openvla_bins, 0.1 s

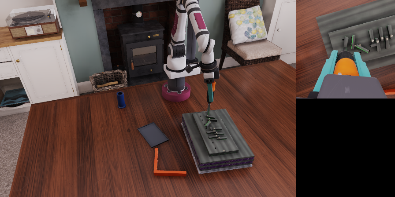R 281 -9 1070, 22 81 54, -22 58 -78, 30. Camera 1604, -5 -81 -59

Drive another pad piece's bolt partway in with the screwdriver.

128 125 126 128 128 128 0
